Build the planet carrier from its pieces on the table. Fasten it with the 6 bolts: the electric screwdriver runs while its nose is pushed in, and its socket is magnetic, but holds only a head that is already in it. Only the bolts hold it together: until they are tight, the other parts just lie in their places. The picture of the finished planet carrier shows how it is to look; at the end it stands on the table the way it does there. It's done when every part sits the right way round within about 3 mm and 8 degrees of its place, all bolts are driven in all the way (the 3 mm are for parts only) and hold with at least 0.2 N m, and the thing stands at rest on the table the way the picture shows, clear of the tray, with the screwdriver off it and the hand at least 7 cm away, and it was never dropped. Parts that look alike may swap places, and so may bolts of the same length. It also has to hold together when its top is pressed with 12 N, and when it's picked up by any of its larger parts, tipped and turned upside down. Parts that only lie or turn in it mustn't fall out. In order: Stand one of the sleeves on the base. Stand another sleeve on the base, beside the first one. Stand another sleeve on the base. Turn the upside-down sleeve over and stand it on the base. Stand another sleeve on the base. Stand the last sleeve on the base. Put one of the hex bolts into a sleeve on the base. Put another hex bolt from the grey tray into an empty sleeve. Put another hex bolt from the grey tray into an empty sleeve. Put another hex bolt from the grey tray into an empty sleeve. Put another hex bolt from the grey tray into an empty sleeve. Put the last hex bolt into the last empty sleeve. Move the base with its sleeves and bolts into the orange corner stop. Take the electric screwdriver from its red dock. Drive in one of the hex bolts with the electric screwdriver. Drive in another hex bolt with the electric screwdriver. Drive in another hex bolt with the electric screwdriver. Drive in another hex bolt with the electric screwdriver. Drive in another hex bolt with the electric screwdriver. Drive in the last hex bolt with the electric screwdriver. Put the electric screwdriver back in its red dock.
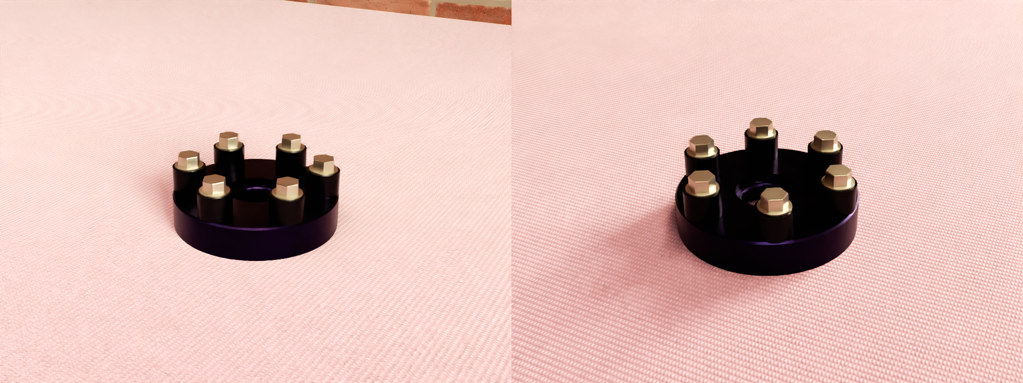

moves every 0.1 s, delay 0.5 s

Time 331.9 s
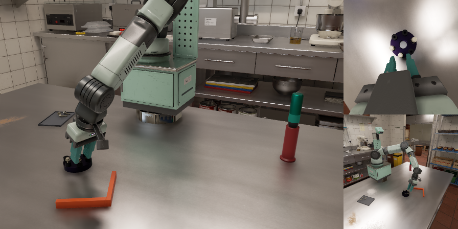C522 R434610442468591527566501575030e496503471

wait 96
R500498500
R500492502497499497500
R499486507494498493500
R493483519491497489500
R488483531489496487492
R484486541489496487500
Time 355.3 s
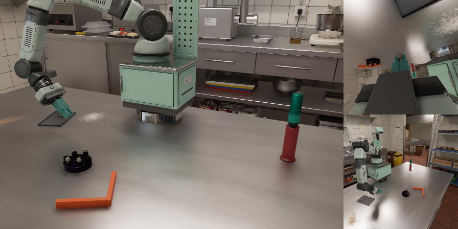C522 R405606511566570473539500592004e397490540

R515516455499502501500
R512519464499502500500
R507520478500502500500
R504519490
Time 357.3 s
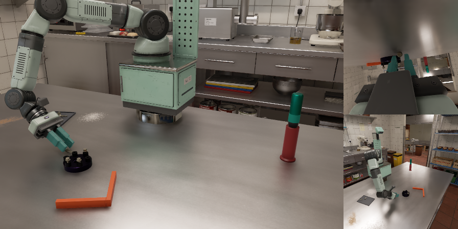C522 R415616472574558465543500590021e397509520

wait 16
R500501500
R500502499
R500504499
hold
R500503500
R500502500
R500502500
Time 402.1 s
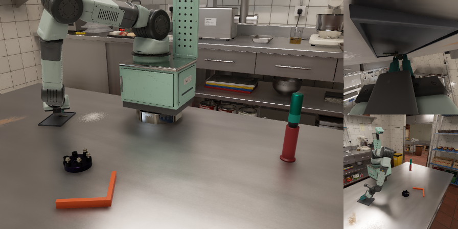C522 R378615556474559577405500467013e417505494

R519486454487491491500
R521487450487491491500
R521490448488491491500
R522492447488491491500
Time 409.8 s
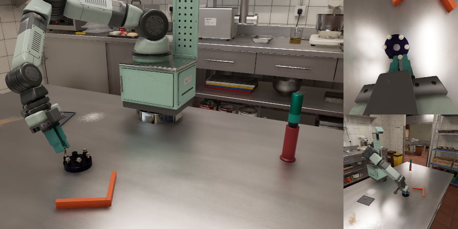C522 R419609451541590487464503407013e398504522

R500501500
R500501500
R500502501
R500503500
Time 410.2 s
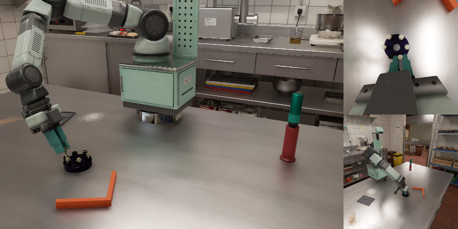C522 R419609452541590487464503407013e397504522

R500504500
R500504500
R500504500
R500505500
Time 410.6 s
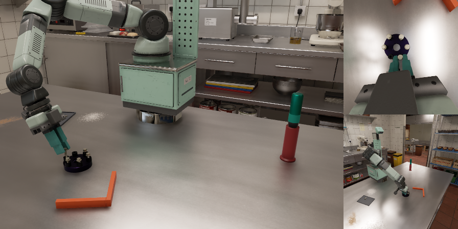C522 R419610452541590487464503407013e397505522

R499505500
R499504500
R499503500
R500503500
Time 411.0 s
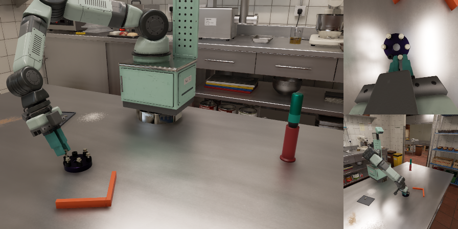C522 R419611452541590487464503407013e397506522

R500502500
R500501500500500500517
hold
hold
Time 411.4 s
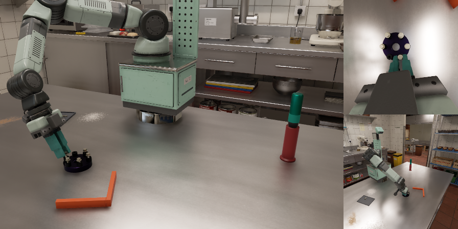C522 R419613452541590487464503407013e397507521

hold
hold
hold
R500499500
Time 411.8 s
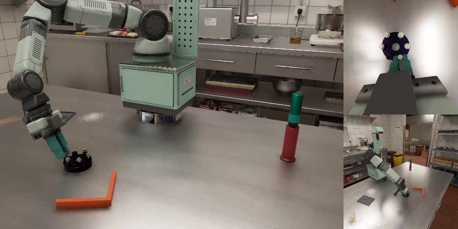C522 R419614452541590487464503407013e397508521

R499497500
R499494500
R499494501
R499494501
R499494500
R499494500
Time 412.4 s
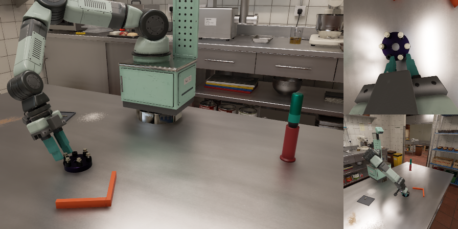C522 R419614452541590487464503407030e397508521

R499494500
R499494500
hold
hold
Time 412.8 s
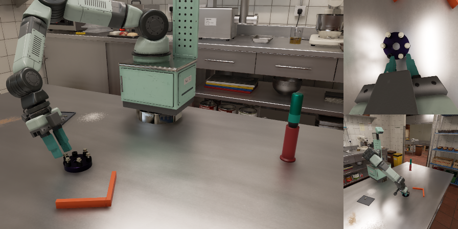C522 R418612452541590487464503407030e397506522

hold
hold
hold
hold
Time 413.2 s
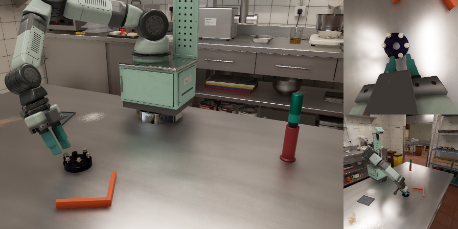C522 R418609452541590487464503407030e397504523

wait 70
R500497501501503501500
R500493501502506503500
R499490503503510506500
R498490505503514508492
R497491509504516508500
R496492512505516508500
R495492514506517508500
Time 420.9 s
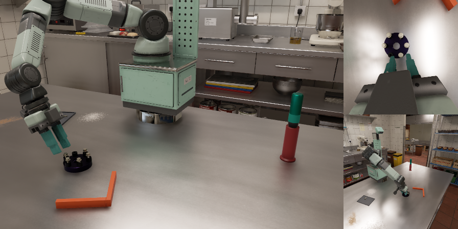C522 R418609452540591487462503407030e397503523

R494493516507517508500
R493493519507516507500
R493494521507516506500
R493495523507516506500
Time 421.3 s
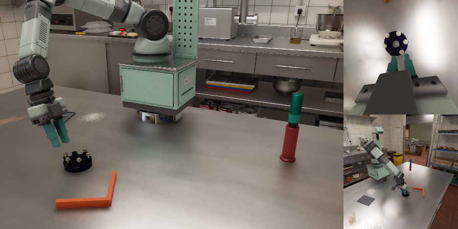C522 R417605454528595485446503416022e403491521

R492495525508516506500e518483494
R491496527509516505500
R490497528509517505500
R490497530509517505500
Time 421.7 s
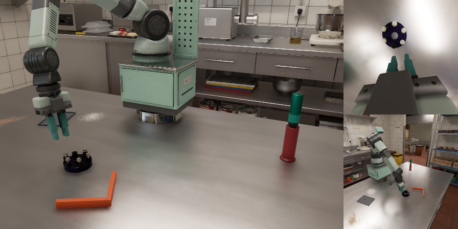C522 R414602461514598489426503432022e412479517

R490497530509516504500
R489498532509516503500
R489498531509516502500
R489499534510517502500
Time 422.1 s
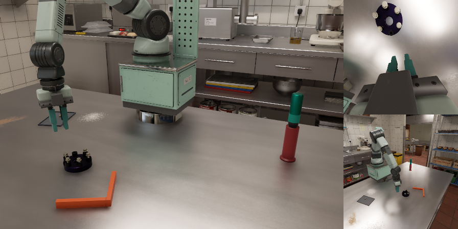C522 R411600471504600498412502452022e420472514

R489500533510516502500
R488501534510516501500
R488501534509517500500
R489501533509517500500
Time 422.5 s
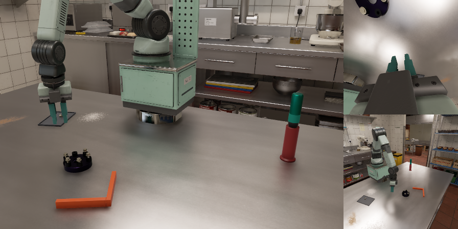C522 R407599484499599510403501474022e425468513

R489502533510516499500
R489503533510516498500
R489504533509517498500
R490504532509517498500
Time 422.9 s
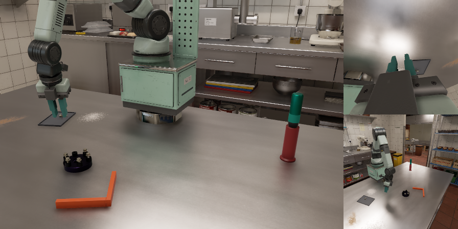C522 R402598498501597524400501499022e424468513

R490504532509517497500
R490505530509516496500
R490505529508516496500
R491506528508517495500
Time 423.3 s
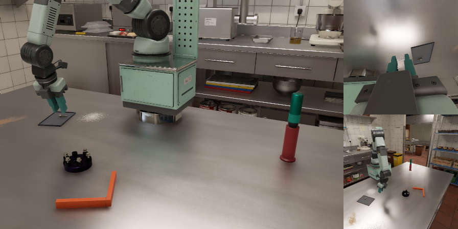C522 R397599512509593536403501523022e420472514

R490506527508517495500
R491507525507517494500
R492507524507517494500
R493508520507516494500
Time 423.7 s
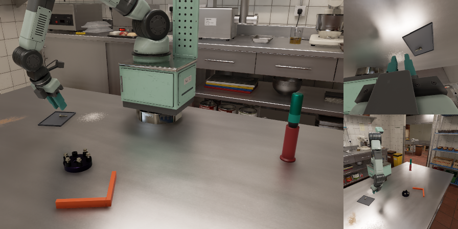C522 R393601525523587544411500546022e413477517

R493509517506516493500
R494509516505516493500
R495509515505517492500
R496510511505517492500
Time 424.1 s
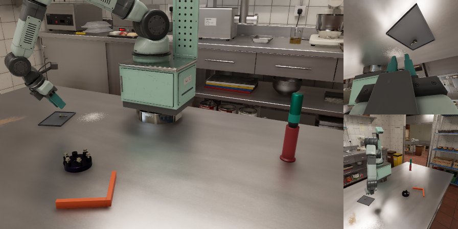C522 R389603536540580545425500566022e405486522

R497511509504517492500
R498511506503515492500
R499510503503514493500
R499507501502510495500
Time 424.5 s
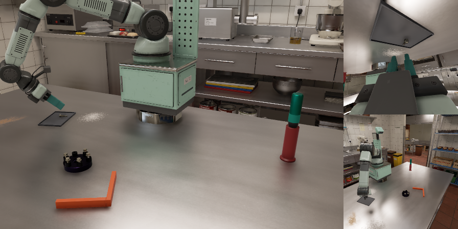C522 R386607544558571540443500582022e397498528

hold
R500501500
hold
hold
